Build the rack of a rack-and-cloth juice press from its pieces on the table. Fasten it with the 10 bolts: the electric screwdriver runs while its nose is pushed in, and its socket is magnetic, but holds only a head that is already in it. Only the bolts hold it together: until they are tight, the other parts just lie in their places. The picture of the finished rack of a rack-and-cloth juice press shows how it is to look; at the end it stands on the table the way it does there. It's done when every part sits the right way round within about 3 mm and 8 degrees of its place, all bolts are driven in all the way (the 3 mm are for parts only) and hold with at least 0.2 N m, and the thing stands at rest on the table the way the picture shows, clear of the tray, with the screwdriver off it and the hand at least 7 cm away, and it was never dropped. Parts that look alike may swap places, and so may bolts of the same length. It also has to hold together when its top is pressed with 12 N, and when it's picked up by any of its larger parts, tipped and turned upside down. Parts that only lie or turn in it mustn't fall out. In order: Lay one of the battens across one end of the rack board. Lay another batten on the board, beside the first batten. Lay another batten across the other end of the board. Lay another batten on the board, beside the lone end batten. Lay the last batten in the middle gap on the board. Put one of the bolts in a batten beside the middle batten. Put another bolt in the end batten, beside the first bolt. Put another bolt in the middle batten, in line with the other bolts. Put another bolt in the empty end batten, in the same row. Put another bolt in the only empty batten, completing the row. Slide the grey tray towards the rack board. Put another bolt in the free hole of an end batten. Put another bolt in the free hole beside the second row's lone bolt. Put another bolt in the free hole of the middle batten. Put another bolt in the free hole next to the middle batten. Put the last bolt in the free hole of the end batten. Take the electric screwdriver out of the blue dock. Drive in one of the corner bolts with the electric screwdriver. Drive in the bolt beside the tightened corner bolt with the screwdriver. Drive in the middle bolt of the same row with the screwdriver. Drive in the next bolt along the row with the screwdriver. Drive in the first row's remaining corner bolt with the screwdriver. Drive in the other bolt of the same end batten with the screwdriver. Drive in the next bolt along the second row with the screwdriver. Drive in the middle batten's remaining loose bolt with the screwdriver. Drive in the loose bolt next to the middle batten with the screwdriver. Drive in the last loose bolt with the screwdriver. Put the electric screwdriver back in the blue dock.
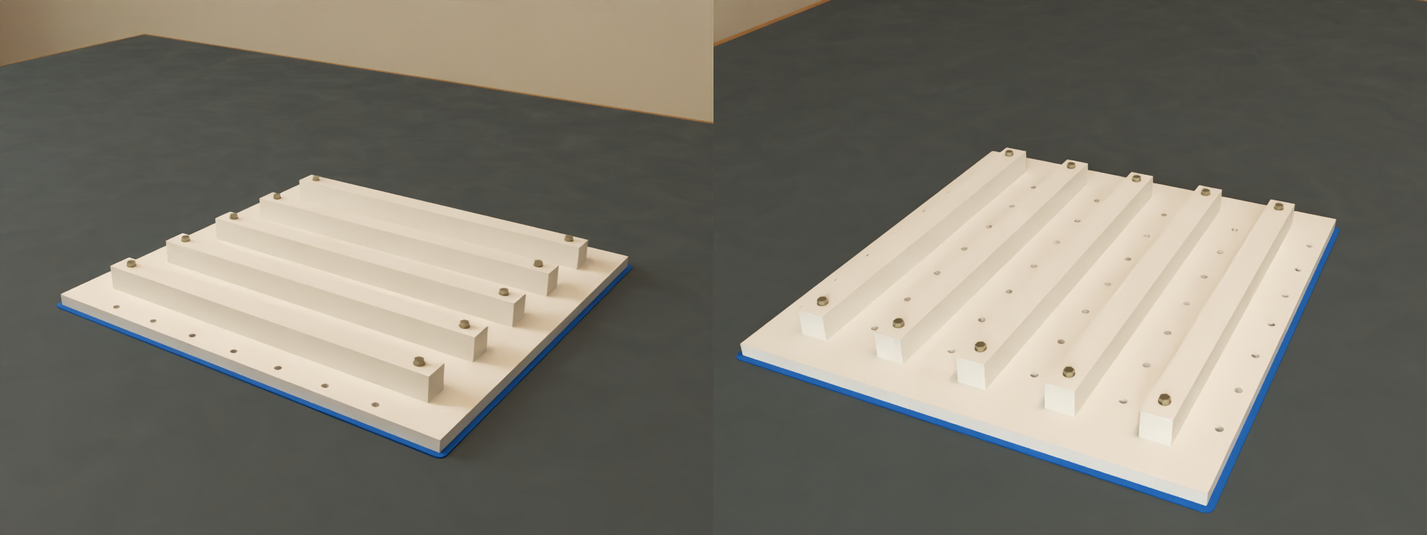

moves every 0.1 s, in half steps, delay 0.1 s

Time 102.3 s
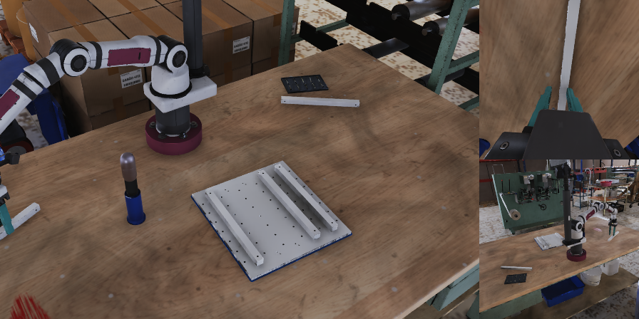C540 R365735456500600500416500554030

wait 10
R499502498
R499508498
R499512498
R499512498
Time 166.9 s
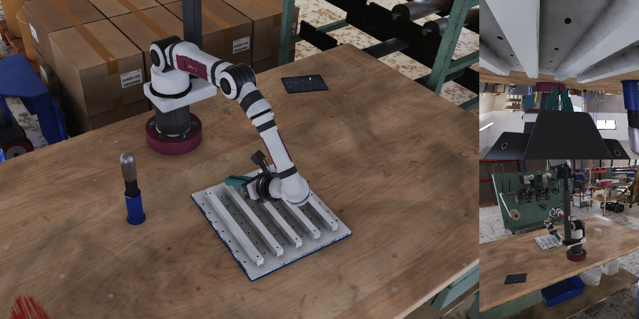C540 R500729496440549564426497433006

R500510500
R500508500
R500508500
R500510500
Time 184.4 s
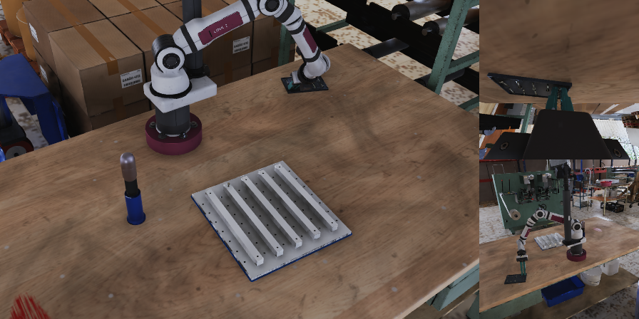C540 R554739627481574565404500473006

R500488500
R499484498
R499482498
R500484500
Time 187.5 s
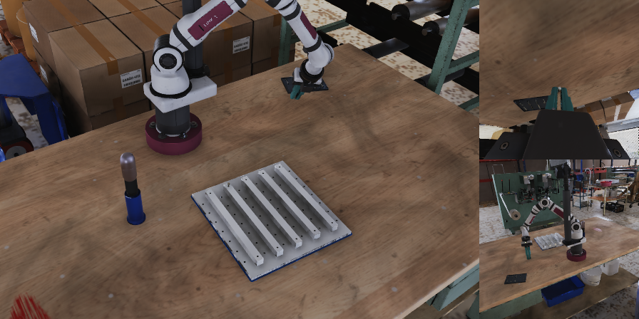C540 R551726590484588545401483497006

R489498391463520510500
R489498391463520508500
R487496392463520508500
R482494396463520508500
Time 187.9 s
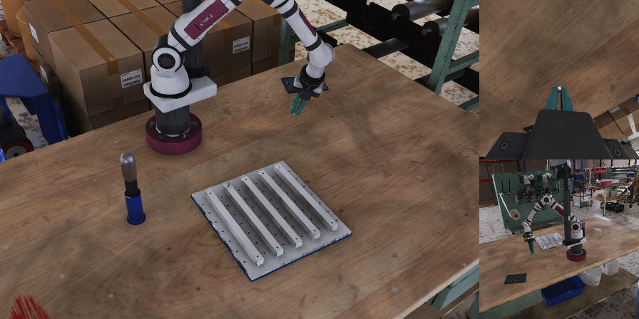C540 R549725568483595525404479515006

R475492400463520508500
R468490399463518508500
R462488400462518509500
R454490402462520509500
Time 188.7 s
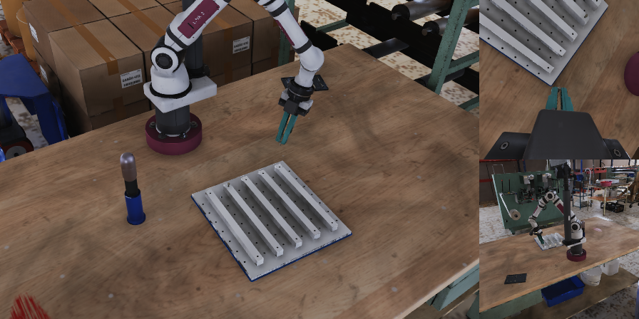C540 R534722528474595484415485550006

R416496415463514515500
R409498423464514514500
R404494428466514513500
R400492428468514512500
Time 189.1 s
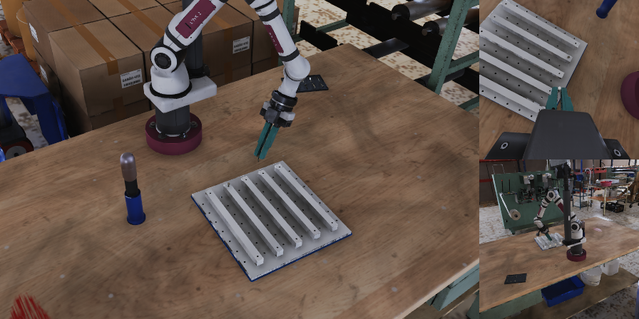C540 R520722512465588468421491561006

R400494428474518511500
R402500432478520509500
R418514441485522510500
R439526455492520511500
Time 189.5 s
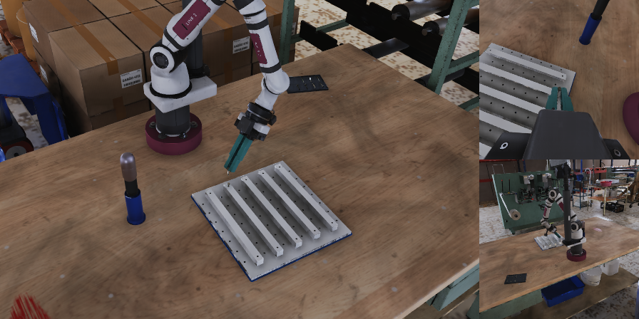C540 R497721496454577457431499572006

R465530475497514508500
R486528491
R497520499
R500510500
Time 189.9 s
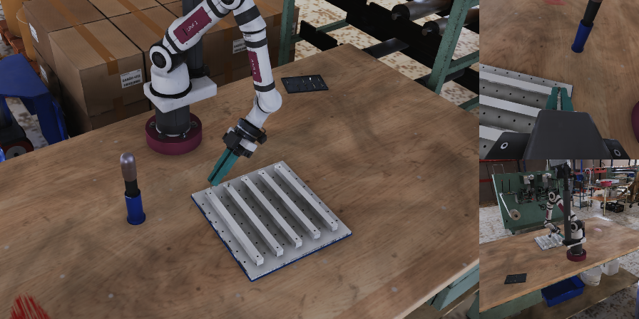C540 R489726490446573460438498579006

R500504500
hold
hold
hold
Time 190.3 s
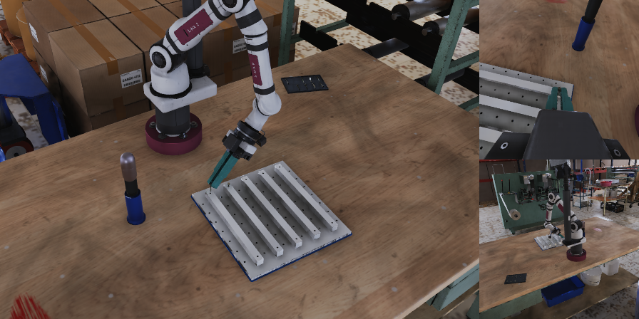C540 R488728490446573459438498579006

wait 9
R500502500
R497504499
R497508499
R500510500
R502510499
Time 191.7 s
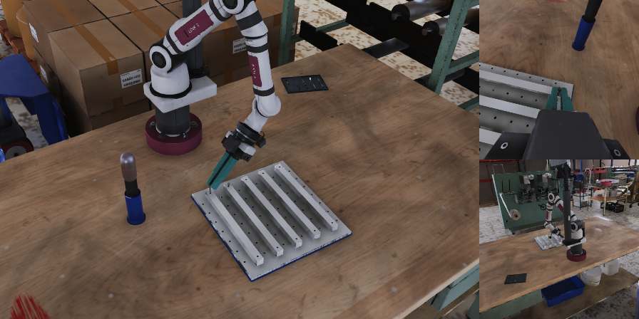C540 R488729490446573459438498579006

R500508500
R500510500
R500512500
R500510500
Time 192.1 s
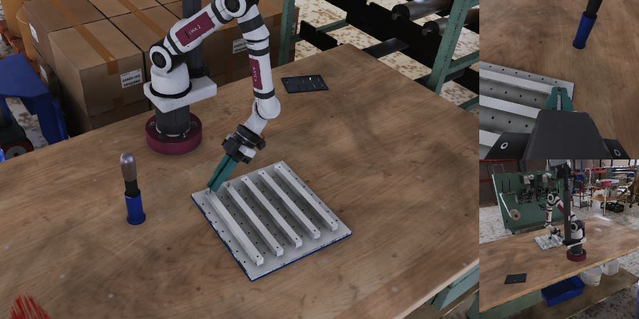C540 R488731490446573459438498579006

hold
R500502500500500500515
R500500500500500500507
R500500500
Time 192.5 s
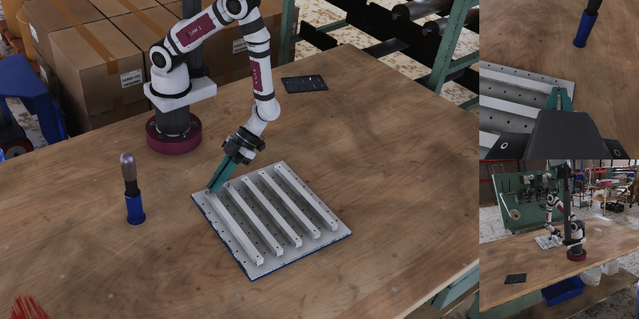C540 R488732490446573459438498579006

hold
hold
hold
hold
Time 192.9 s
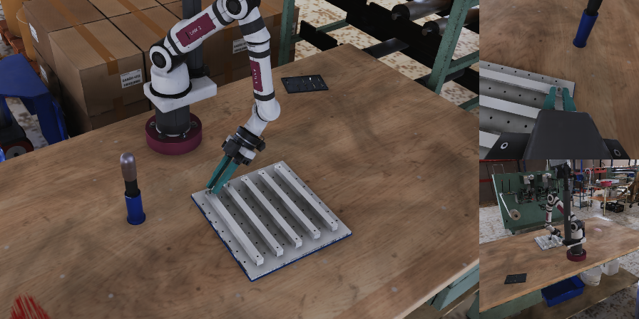C540 R488732490446573459438498579013

hold
hold
hold
hold
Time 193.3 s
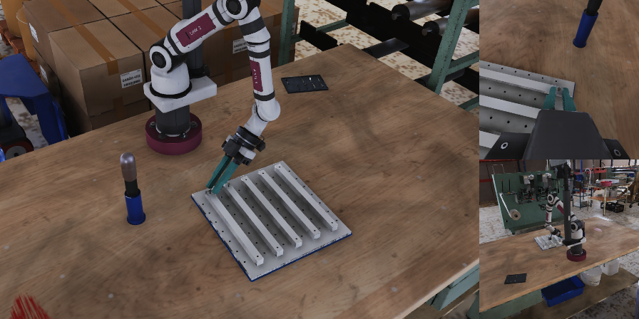C540 R488732490446573459438498579013

hold
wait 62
R500498500
R502488499499500498500
R505476502498498496500
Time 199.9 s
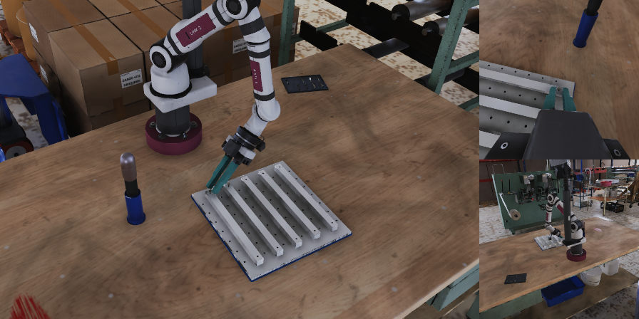C540 R488732490446573459438498579013

R515464508496494493500
R530460518496486493500
R557468531496474497500
R578480545496466502503
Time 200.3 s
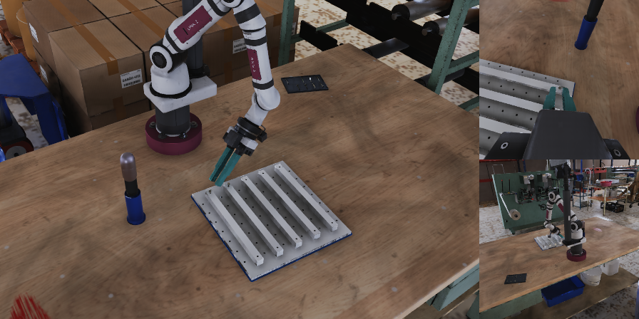C540 R490727491450575456436502577013

R588492553498464505500
R591498559498466505500
R598500559498468505500
R603500559499470503496
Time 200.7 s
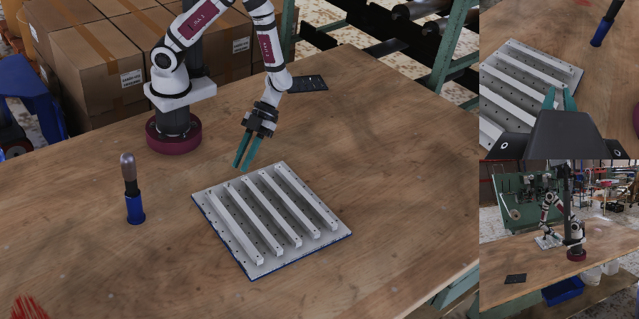C540 R506723500460573444420502560016

R602500562498474501500
R593498567500476500500
R587498572500478500500
R581500578500478500500
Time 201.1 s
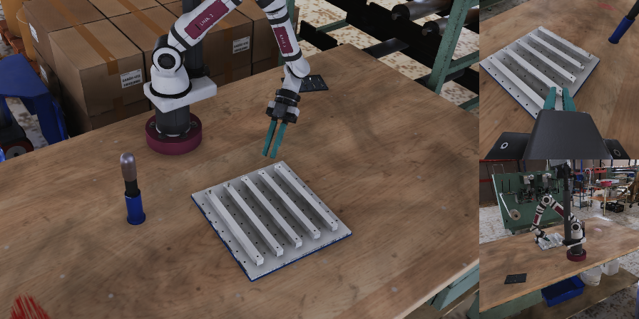C540 R528722514472570435409501541012

R574502583501478502500
R568504589503478501500
R559506593503480501500
R551508595504480503500
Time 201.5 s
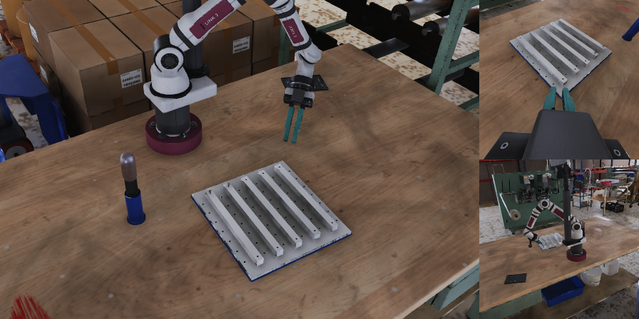C540 R543722531481570431404500527012

R543508600504480503500
R536506605505480502500
R529508609505480502500
R526510611506482503500
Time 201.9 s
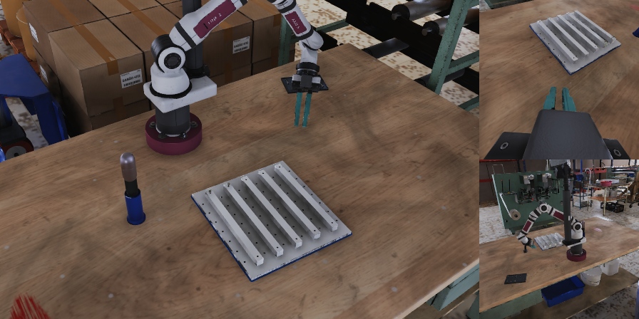C540 R552723551489571430401498514012

R518512612506484503500
R511512613507484505500
R510514612509484504500
R510516612511484503500
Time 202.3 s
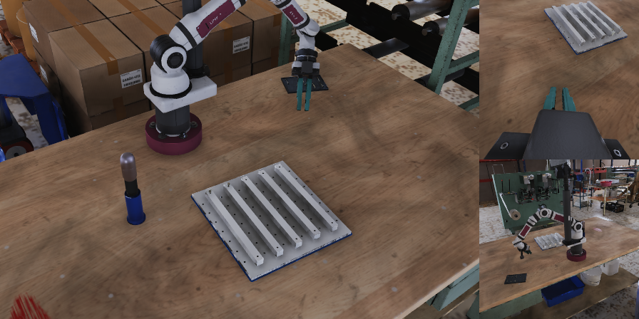C540 R556724574495573432400495502012

R507514614512486501500
R505512614513488500500
R503514615516488501500
R506514616518488500500
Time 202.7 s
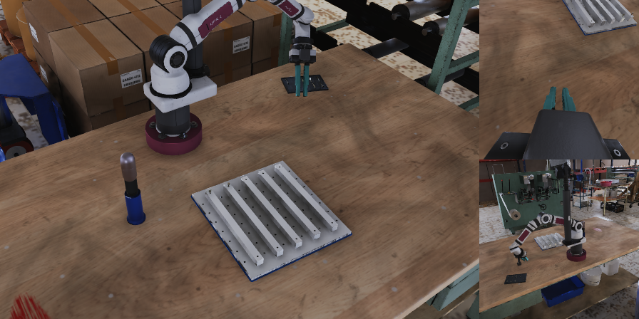C540 R558727597501577436401494491012

R508512615519488497500
R508514611518488495500
R508526593515488494500
R506536569511492494500
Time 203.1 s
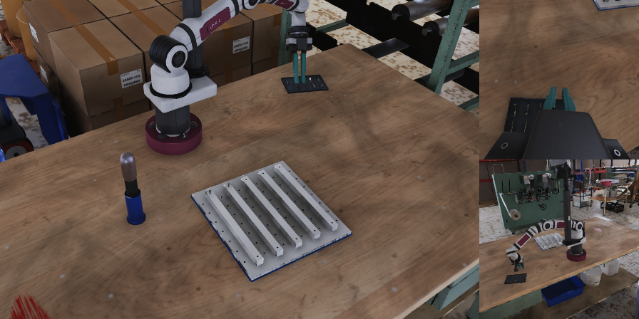C540 R559729620507584446402496483012

R503536537507494496500
R503528514
R502520504
R501512502
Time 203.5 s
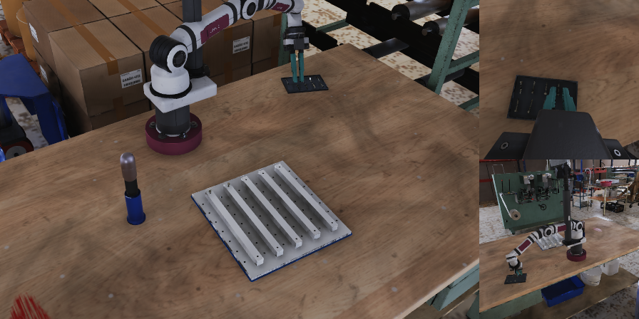C540 R559735629511586450402500478012

hold
hold
hold
hold
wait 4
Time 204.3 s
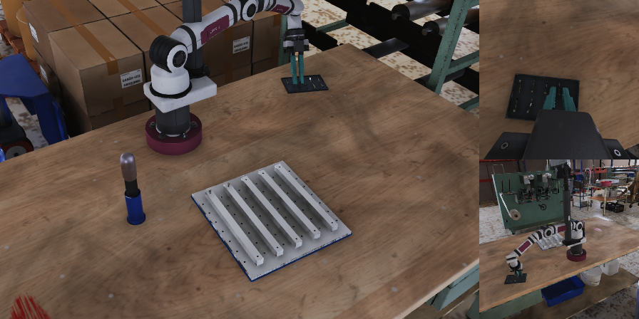C540 R560737629511586451402500478012

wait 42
R500502500
R500506500
R500510500
R500510500
R500508500
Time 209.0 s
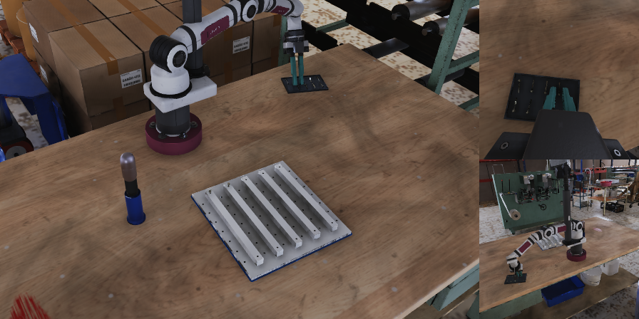C540 R560738629511586450402500478012

R500506500
hold
hold
R500500500500500500488
hold
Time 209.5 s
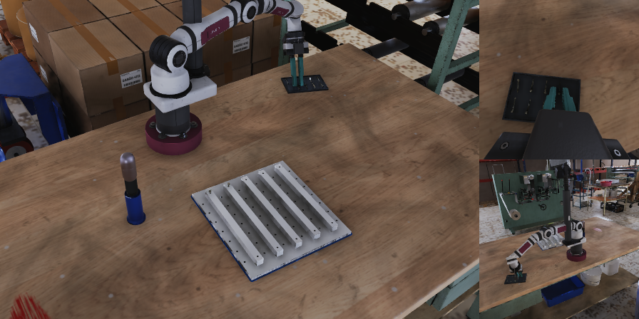C540 R560739629511586451402500478012

hold
hold
hold
R500498500
R502496499
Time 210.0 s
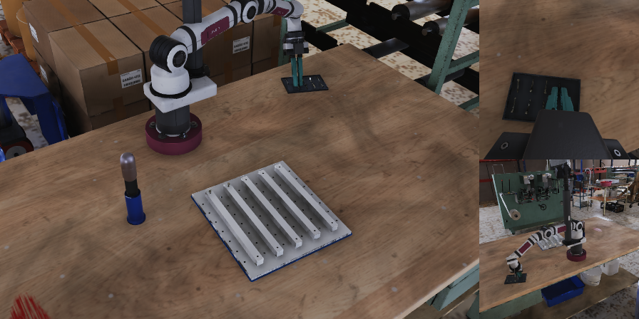C540 R560739629511586450402500478006

R502490499
R500484500
R498482501
R498482501
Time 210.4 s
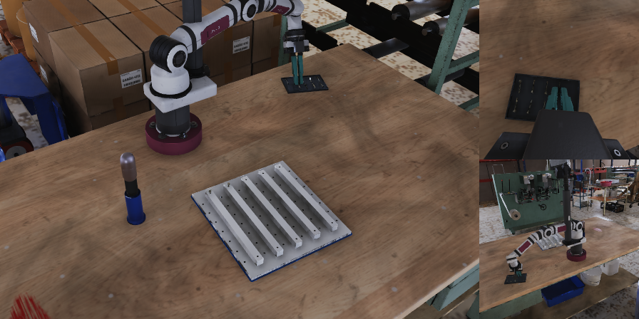C540 R560737629511586451402500478006

R499488498
hold
hold
hold
hold
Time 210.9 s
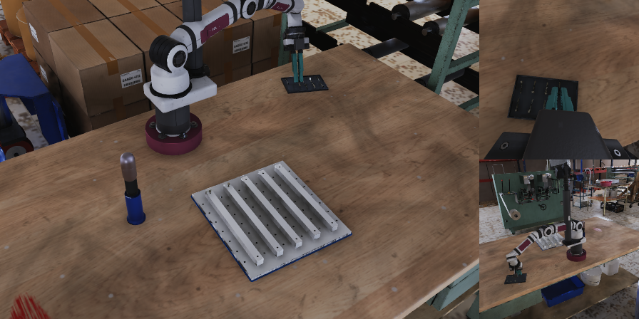C540 R560735629511586451402500478006

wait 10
R500496500
R500490500
R494480489499500503500
R487470475497500506500
R479468455492496515500
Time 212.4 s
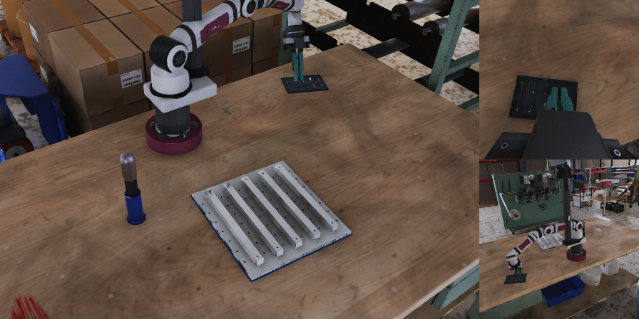C540 R559734629511586451402500478006

R474472432489492526500
R470478421486490534500
R469484423488488538500
R469486428491488539500
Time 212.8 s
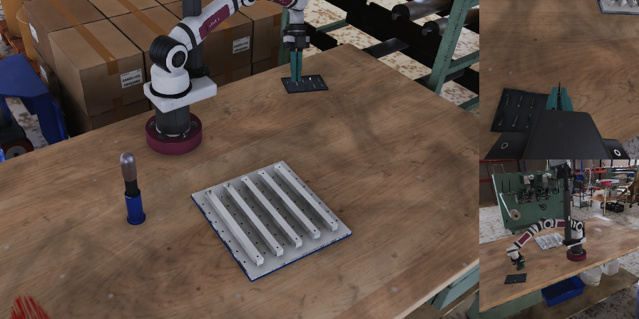C540 R555727616500584446405483474006

R469484428495488539500
R471484427498488539500
R471482427498490539500
R471484427501492540500
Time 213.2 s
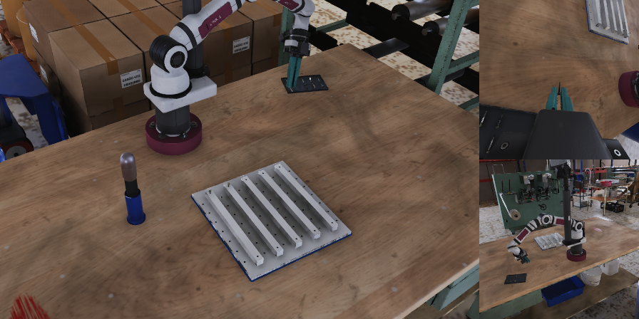C540 R549724602484580442415459466006

R472486429502492539500
R473488426505494540500
R472490424509496538500
R470492425511498539500
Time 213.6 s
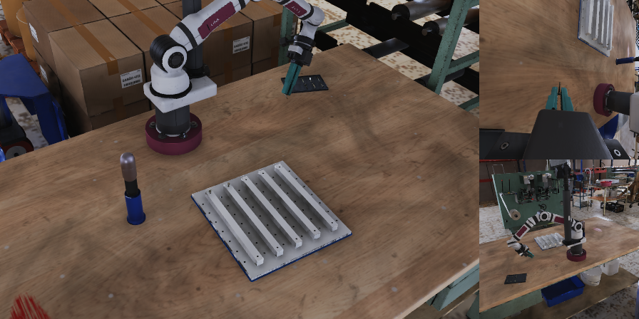C540 R544721589468576442429441461006

R469492428513498538500
R470492430517500536500
R470492430518502536500
R470492432521506532500
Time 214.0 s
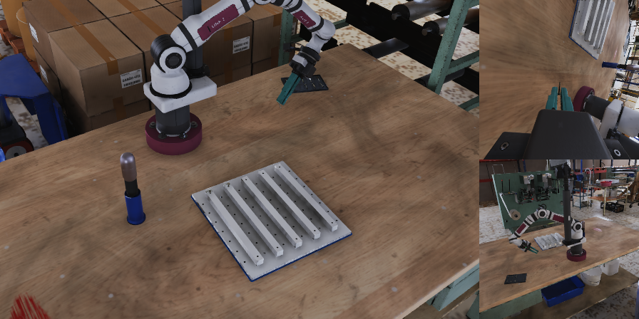C540 R537719572448569450449428453006

R472492433523506531500
R472492433526508529500
R471494432527510526500
R470496434530512523500
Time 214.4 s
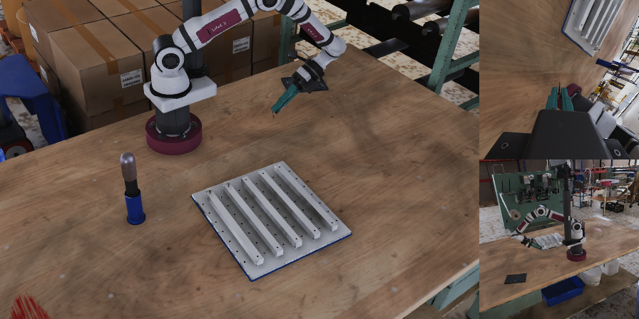C540 R532718558431563464463427443006

R472498438531512520500
R475500439531514516500
R476502440531516513500
R477504442534516509500
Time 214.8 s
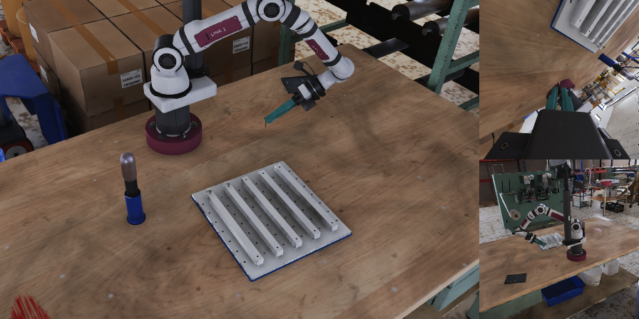C540 R526717546420559485466436431006

R477504442535516507500
R477504442532516501500
R480502443533518499500
R481502442533518494500
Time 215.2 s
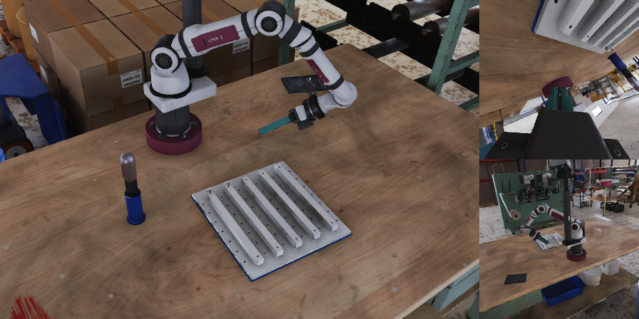C540 R521718534417556509460453422006

R484504443532516492500
R484506443530516489500
R483508441528516485500
R480508436527518482500
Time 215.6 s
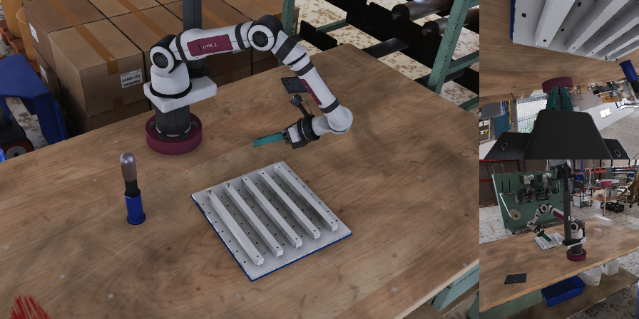C540 R518719522423555533447474419006

R478508431525518478500
R479514430517518480500
R482526435511516486500
R487532453505512493500
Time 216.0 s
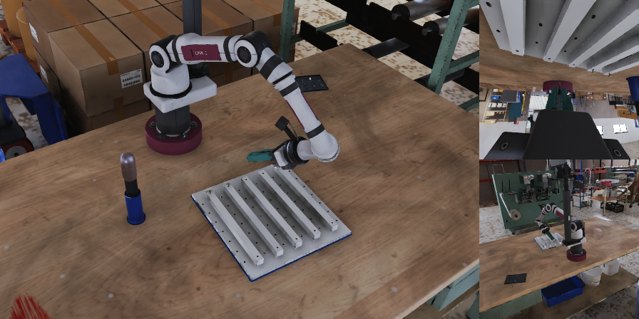C540 R513721509437557552434497425006

R493532477501506497500
R496524493
R499516498
R502508499
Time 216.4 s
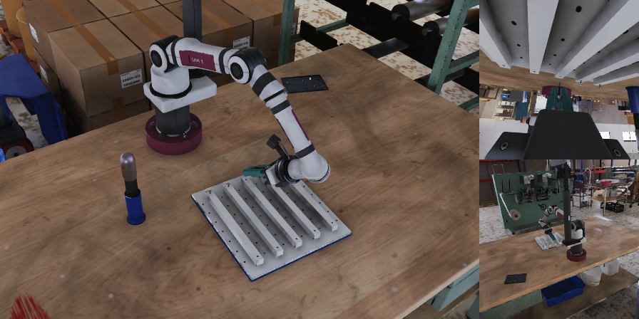C540 R511727502442558557430501428006

hold
hold
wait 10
R500502500
R501504502
